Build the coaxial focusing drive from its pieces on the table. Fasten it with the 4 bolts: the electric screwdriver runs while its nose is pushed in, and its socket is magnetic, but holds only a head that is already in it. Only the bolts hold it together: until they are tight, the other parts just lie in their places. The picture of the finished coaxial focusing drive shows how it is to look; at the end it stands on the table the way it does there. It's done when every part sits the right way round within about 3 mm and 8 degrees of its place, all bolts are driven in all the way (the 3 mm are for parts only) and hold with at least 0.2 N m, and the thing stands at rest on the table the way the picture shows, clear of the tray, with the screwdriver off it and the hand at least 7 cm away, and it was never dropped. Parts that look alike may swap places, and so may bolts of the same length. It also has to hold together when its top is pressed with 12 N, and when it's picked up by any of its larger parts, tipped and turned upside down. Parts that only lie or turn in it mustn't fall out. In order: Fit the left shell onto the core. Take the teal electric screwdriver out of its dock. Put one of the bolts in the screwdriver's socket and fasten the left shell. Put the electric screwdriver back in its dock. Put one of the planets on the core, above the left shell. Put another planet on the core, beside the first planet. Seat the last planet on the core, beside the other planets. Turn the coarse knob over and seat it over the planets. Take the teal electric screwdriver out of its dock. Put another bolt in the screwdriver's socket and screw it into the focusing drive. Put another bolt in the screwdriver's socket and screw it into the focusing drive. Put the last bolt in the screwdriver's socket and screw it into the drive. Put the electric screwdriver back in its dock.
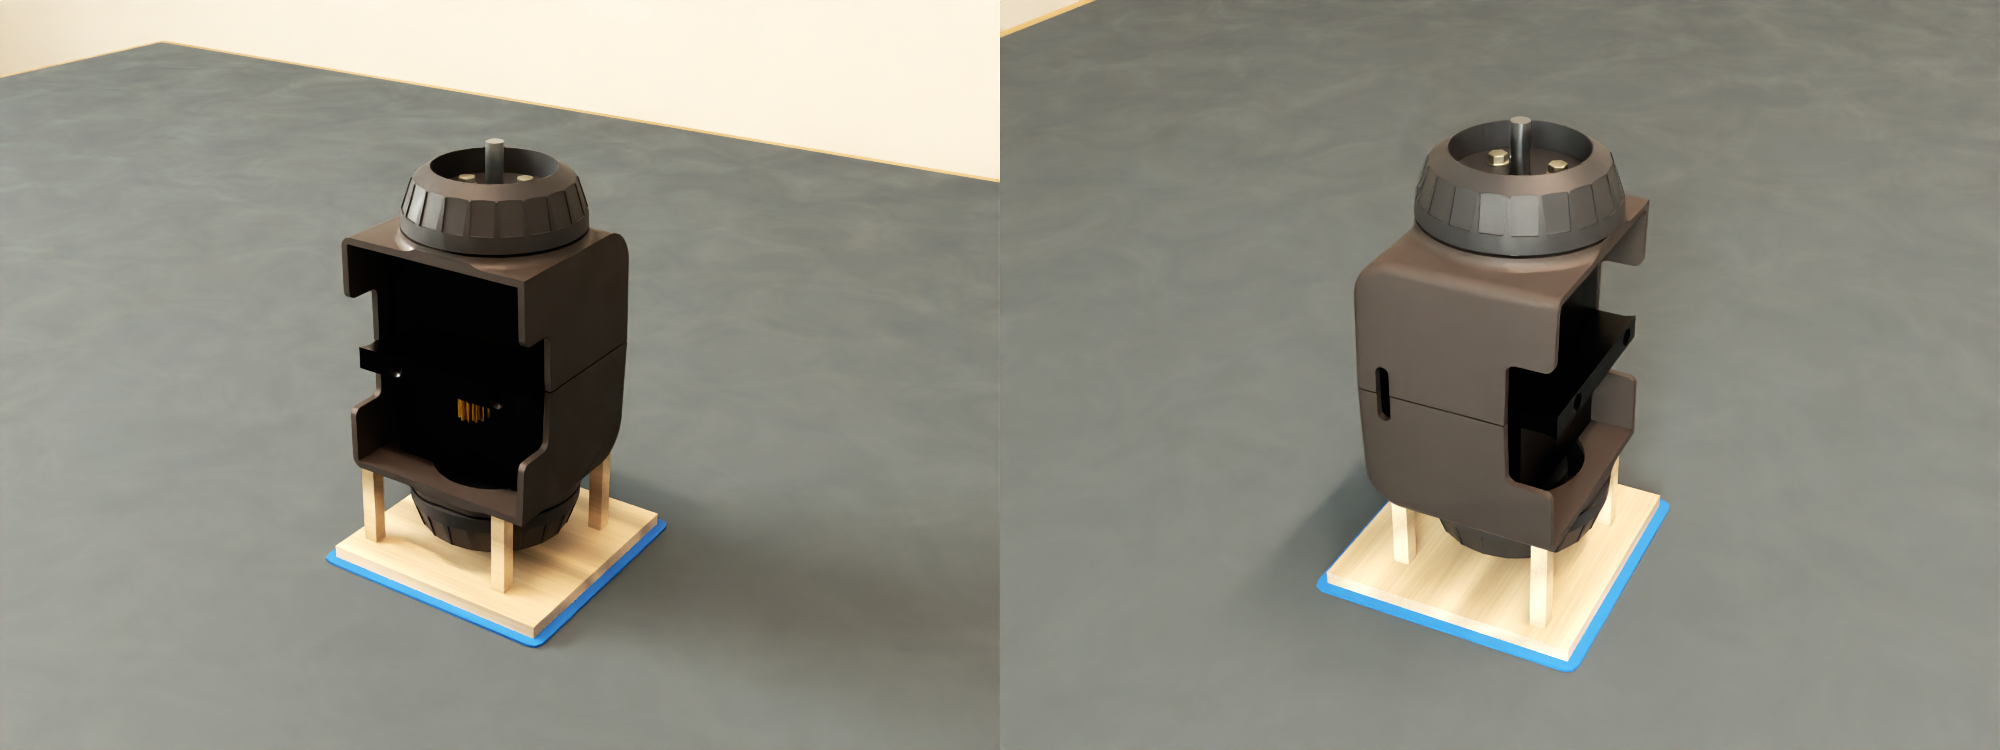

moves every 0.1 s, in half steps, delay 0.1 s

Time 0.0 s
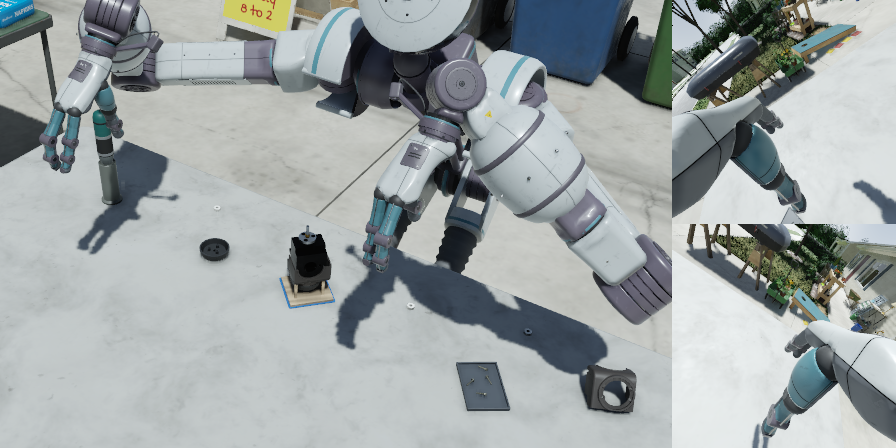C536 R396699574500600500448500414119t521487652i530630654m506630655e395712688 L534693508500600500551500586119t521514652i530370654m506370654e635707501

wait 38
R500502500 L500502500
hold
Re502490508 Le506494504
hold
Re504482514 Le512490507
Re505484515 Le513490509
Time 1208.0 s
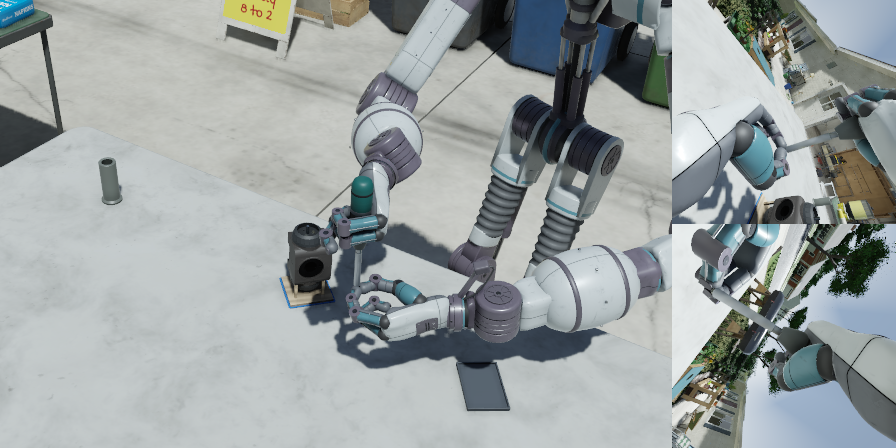C536 R503696512413501450550495413000t548576628i530548584m508547583e542722671 L521734522422497563562477575000t522449633i528433636m509446584e685715546

L500498500m500499497
L500500500
L500504500m500500498
L500506500
L500506500t504497499i501504498
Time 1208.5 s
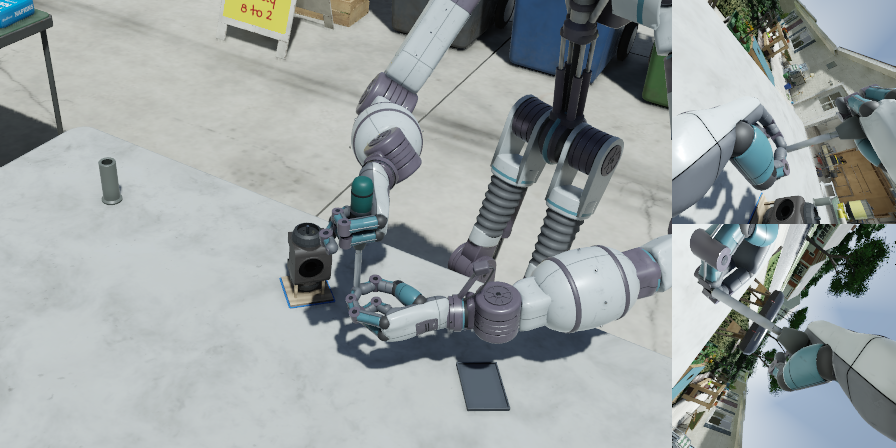C536 R503696512413501450550495413000t548576628i529548584m508547583e542722671 L521735522422497563562477575000t522449633i528433635m509444580e685715547

Li501503498m500500502
Lt503498499m500501503
Lm500501504
hold
hold
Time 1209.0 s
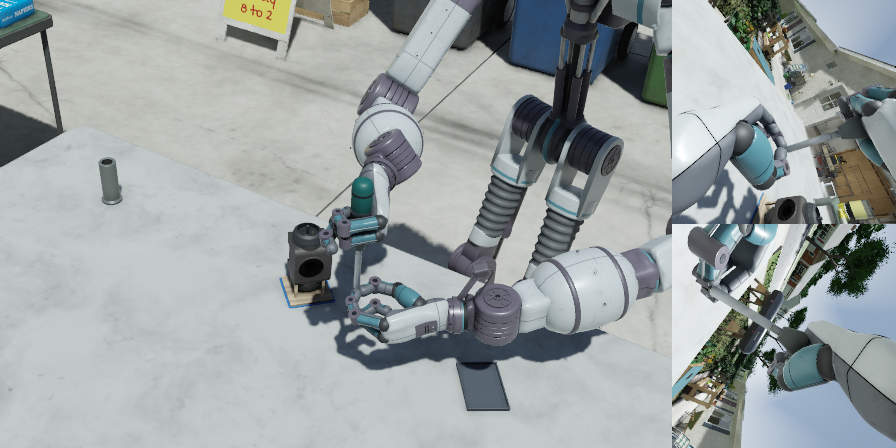C536 R503697512413501450550495413000t548576628i529548584m508547583e543722671 L521736522422497563562477575000t523449633i528433635m509445582e684716547

hold
Lm500500501
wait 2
Rm501508489 L500500500m500500499
L500504500
L501506502m500499498
L501508502
L501510502t502498499i500502499
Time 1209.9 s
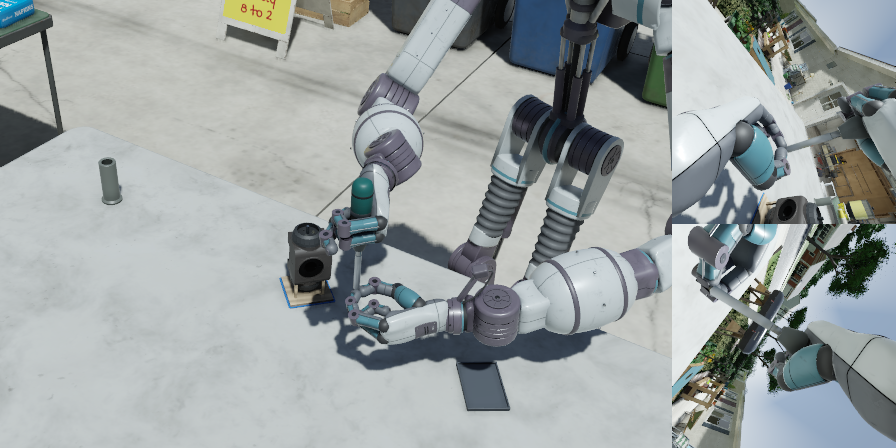C536 R503697512413500450550495413000t548576628i530548584m508547583e543722671 L521737522422497563562477575000t524449633i528433635m509445583e684716548

L501512502m500501501
Rm500508489
Lm500500502
Lt501499499
Lm500500501
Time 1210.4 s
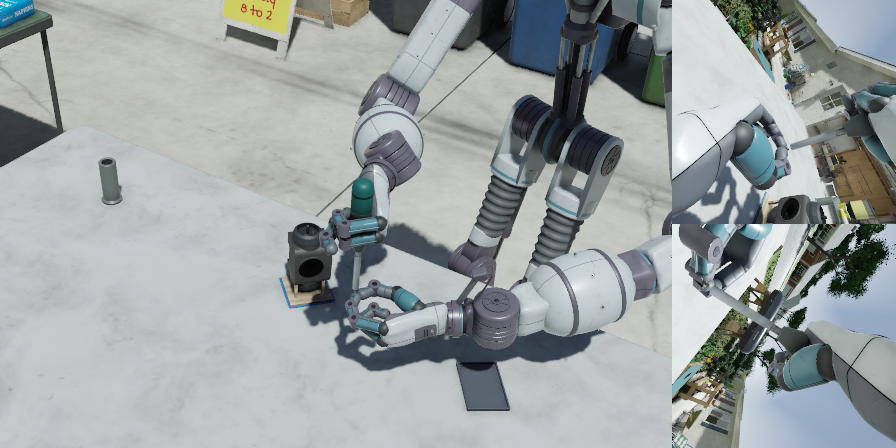C536 R503697512413499450550495413000t548576628i530548584m508547583e544723671 L521738522422497563562477575000t524449633i528433635m509445583e684717549

hold
Rm499508489 L500500500m500500501
hold
hold
Ri501507488
hold
hold
hold
Rm500508490
hold
hold
hold
hold
hold
Rm501507489
hold
Ri501507489
hold
hold
Rm500508490
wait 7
Rm499508490
hold
hold
hold
hold
hold
Rm500507489 Lt500499500
hold
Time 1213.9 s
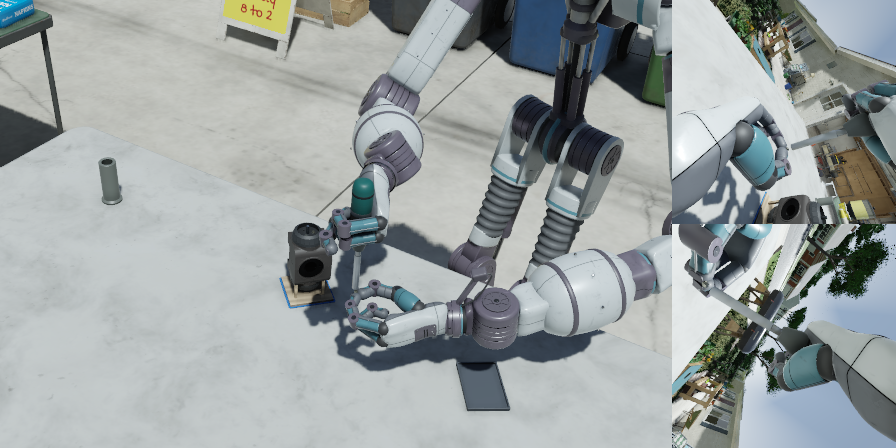C536 R503697512413499450550495413000t548576628i529548584m507547583e544723671 L521738522422497563562477575000t525450633i528434635m509445585e684717549

hold
hold
hold
hold
Rm501508490
hold
hold
hold
hold
hold
Rm500508490
hold
hold
hold
hold
hold
hold
Rm499507489
hold
hold
hold
hold
Rm500508490
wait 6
Rm501508490
hold
hold
hold
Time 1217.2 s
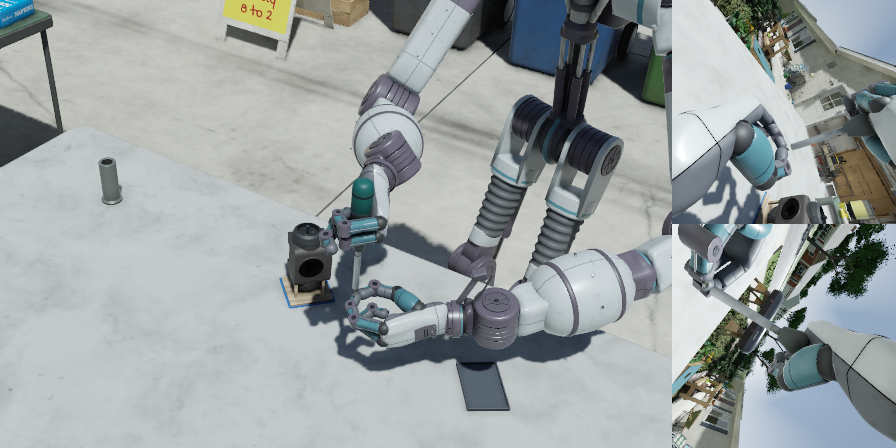C536 R503697512413499450550495413000t548576628i529548584m508547583e544723671 L521738522422497563562477575000t524450633i528434635m509445585e684717549

hold
hold
Rm500507489
hold
hold
hold
hold
Rm500508490
hold
hold
hold
hold
hold
Rm499508489
hold
hold
hold
hold
hold
Rm500508490
hold
hold
hold
hold
Rm501507489
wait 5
Rm500508490
hold
hold
hold
L500498500496500502500t501497499i501504498
L497496499492500506500t501495498i501505497m500500497
L497496499492500506500m500500496
L496498502495500504500
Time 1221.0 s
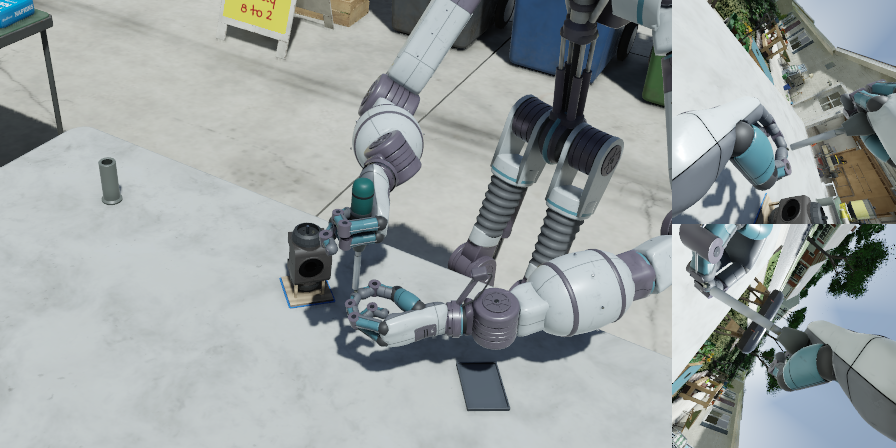C536 R503697512413499450550495413000t548576628i529548584m508547583e544723671 L520738521422498563562480576000t525450633i528434635m509445584e683718550

L500498500m500499497
Rm499508489
hold
Lm500500499
hold
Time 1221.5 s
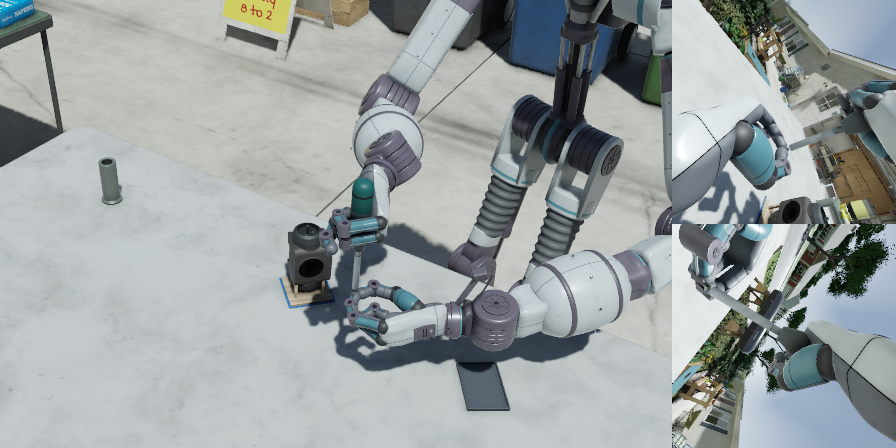C536 R503697512413499450550495413000t548576628i529548584m507547583e544723671 L520738522422498563562483576000t524449633i528434635m509444579e682720552

hold
hold
Rm500508490
hold
hold
hold
hold
hold
Rm501507489
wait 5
Rm500508490
hold
hold
Li501506496
hold
hold
hold
hold
Rm499508490
hold
Ri502507489
hold
hold
hold
Rm500507489
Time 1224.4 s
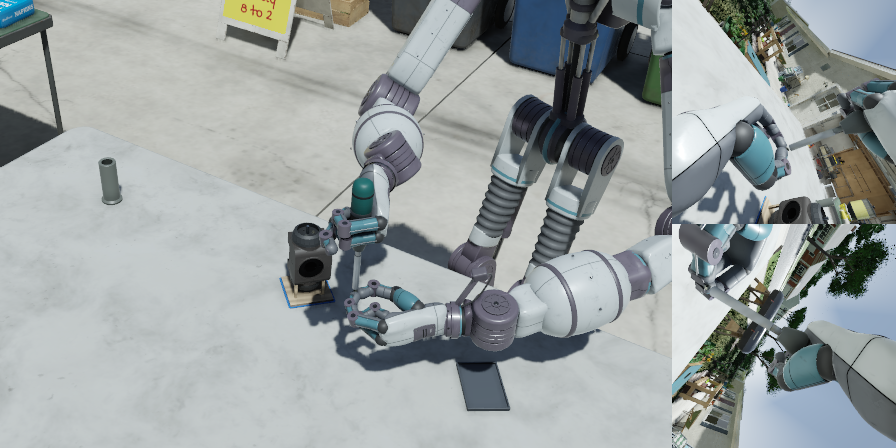C536 R503697512413499450550495413000t548576628i530548584m507547583e544723671 L520738522422498563562483576000t524449633i528434635m509444579e682720552

Ri501507489
hold
hold
hold
hold
Rm500508490
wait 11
Rm501508489
hold
hold
Ri501507489
L500498500
Rm500508489 L500496500
L500494500
L500494500
L500494500
Rm500508490
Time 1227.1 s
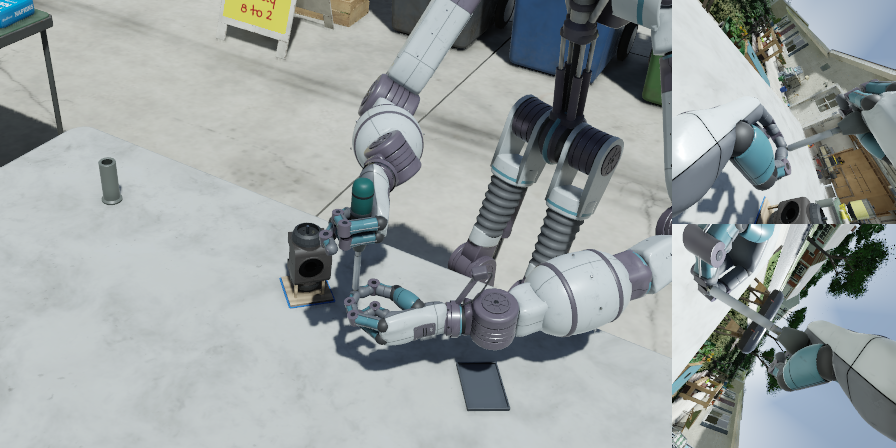C536 R503697512413499450550495413000t548576628i530548584m508547583e544723671 L520737522422498563562483576000t524449633i528434635m509444579e682719552

Ri500507489 L500496500
L500494500
hold
Rm500507489 L500494500
L500494500
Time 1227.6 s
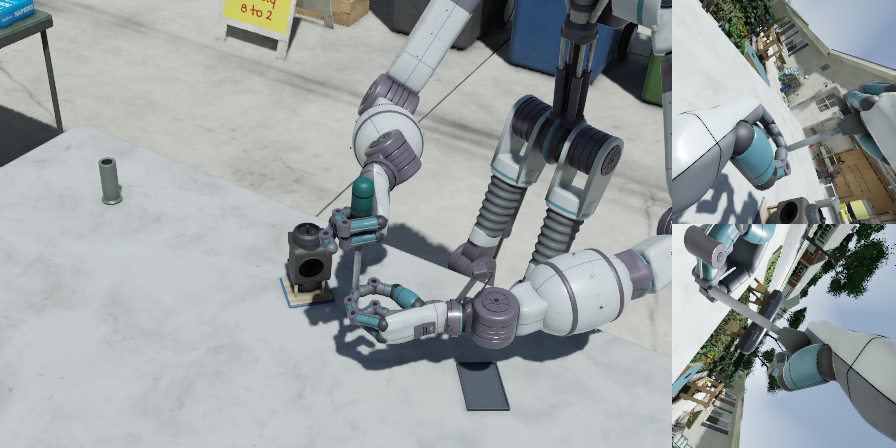C536 R503696512413500450550495413000t548576628i529548584m508547583e543722671 L520736521422498563562483576000t524449633i528434635m509444579e682719551

Ri501507489 L500490500
L500490500t502497499i501505497e504490489
L500490500t503498499i501504497m500500502
L502490499m500501503
L500492500m500501504
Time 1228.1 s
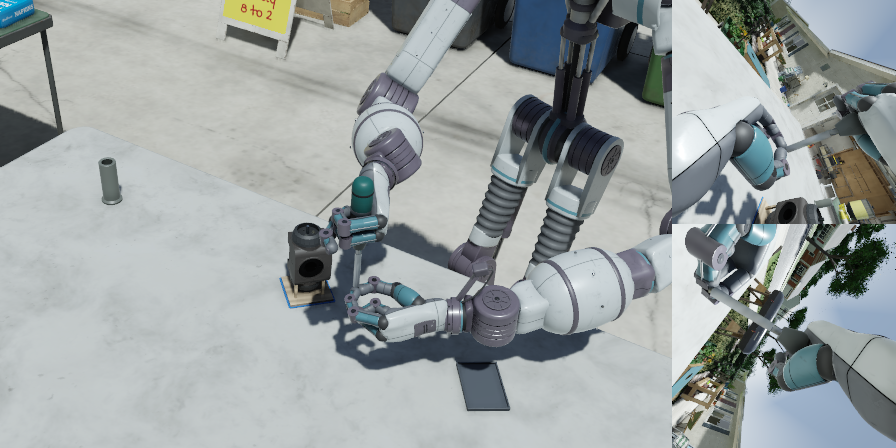C536 R503696512413501450550495413000t548576628i529548584m508547583e543722671 L520735521422498563562483576000t523449633i528434635m509444579e683718550

Ri502507489 L499492498
Lm500500501
Li501504498
Rm500508490 Lm500500501
hold
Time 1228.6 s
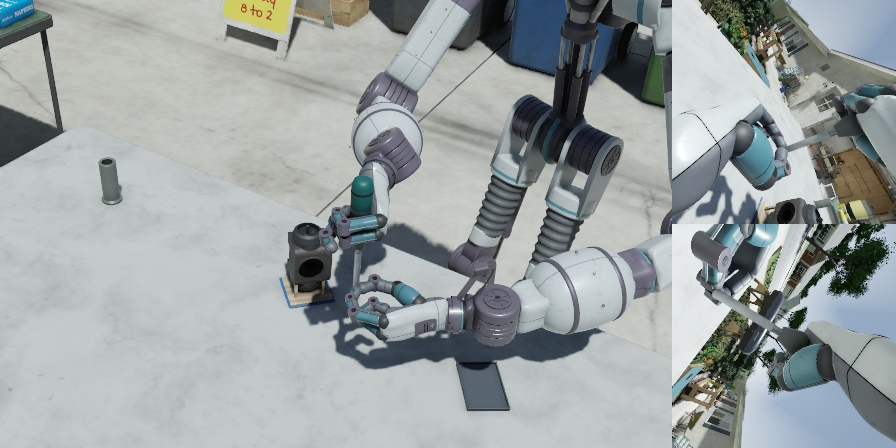C536 R503696512413501450550495413000t548576628i530548584m508547583e542722671 L520734521422497563562483576000t524450633i528434635m509445583e683717550

L500496500
L501500502
L501504502
L501506502
L500504500t502496499m500500499
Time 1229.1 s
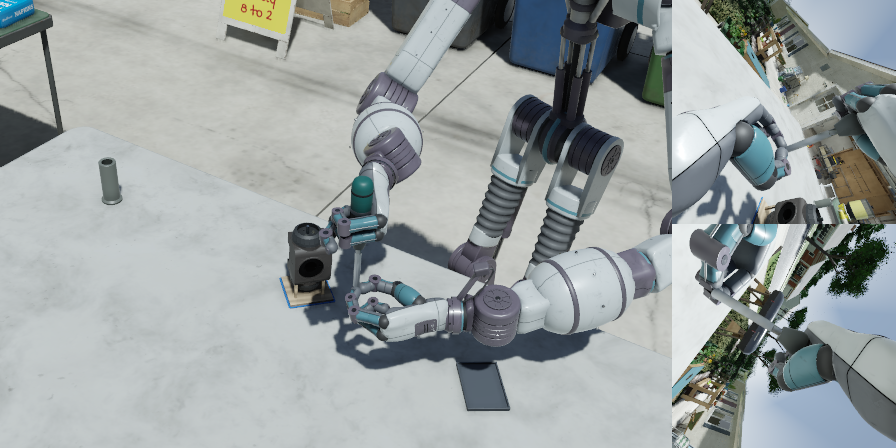C536 R503696512413501450550495413000t548576628i530548584m507547583e542722671 L520735521422497563563483576000t524450633i528434635m509445584e683718550

L500502500i501505497m500500498
Lm500499497
Ri501507488 Lt502495498i501506496m500499497
hold
Lm500500498
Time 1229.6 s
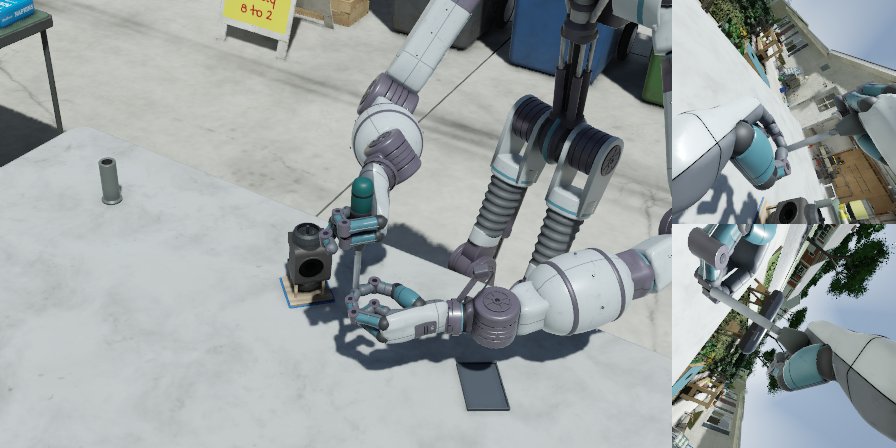C536 R503697512413500450550495413000t548576628i530548584m508547583e543722671 L520736521422497563562483576000t524449633i528434636m509444581e683718551

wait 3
Lt502496499i501505497
L498502501t502497499
L498504501i501504498
L500508500t502498499i501503498m500500501
L502510499m500500502
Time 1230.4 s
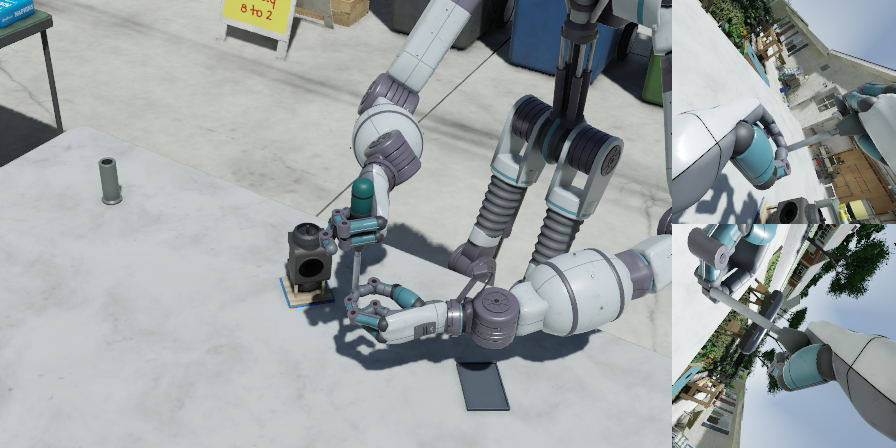C536 R503697512413500450550496413000t548576628i529548584m508547583e543722671 L520736521422497563562483576000t524449633i528434636m509444579e682719551

L502512499t501498499i500503498m500501503
L503512501
Li500502499m500500502
Lm500500502
Lt500498499m500500502
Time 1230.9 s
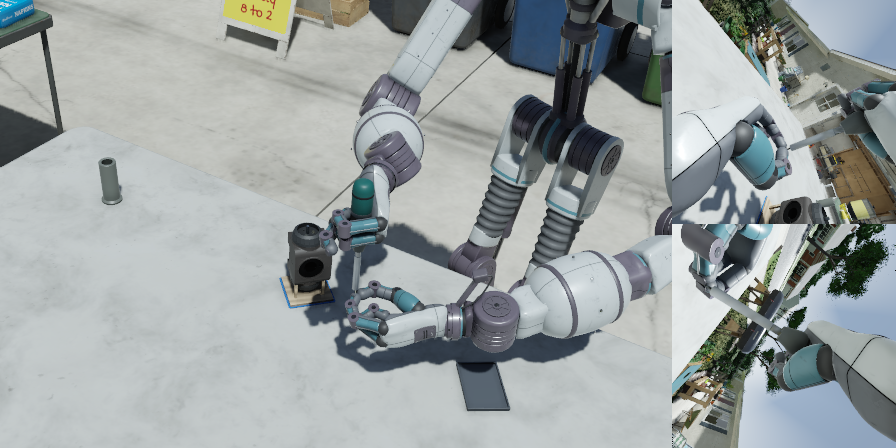C536 R503697512413499450550495413000t548576628i529548584m508547583e544723671 L520738521422498563562483576000t525450633i528434635m509445582e682720552

hold
Lm500500501
L500500500m500500501
hold
hold
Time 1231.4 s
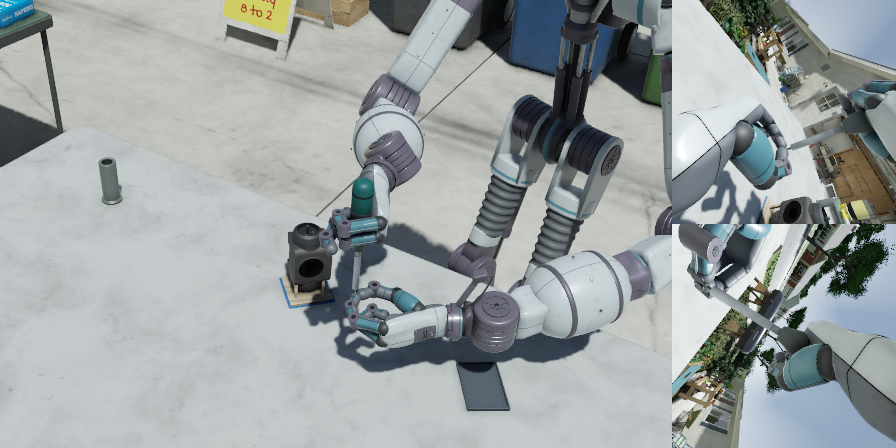C536 R503697512413499450550495413000t548576628i529548584m508547583e544723671 L520738521422498563562483576000t525450633i528434635m509445584e682720552

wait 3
Lm500500501
hold
Lt499498499
hold
hold
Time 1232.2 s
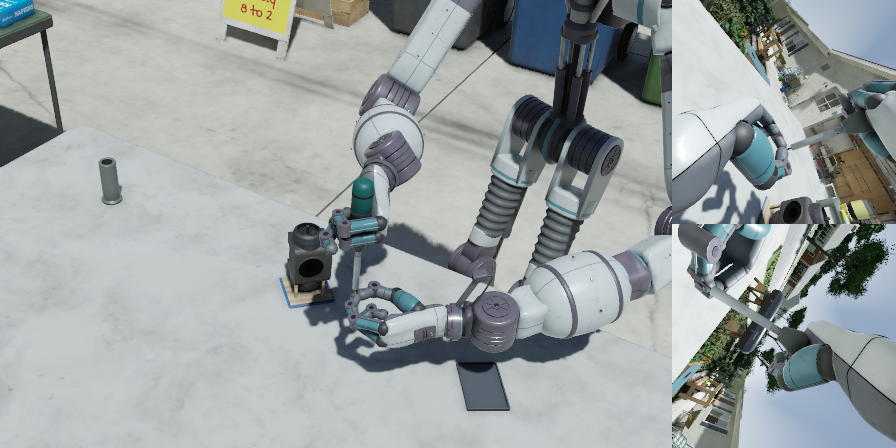C536 R503697512413499450550495413000t548576628i529548584m508547583e544723671 L520738521422498563562483576000t525450633i528434635m509445585e682720552

hold
hold
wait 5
Ri501507489 Lt501499499
hold
hold
